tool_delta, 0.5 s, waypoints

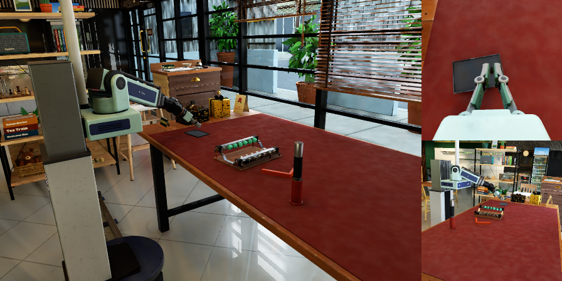R -102 521 1922, 63 67 41, 53 2 -85, 9. Base. Camera 593, -1 31 95, 100 4 0

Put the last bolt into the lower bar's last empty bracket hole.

R604676529505459544499 B500500500
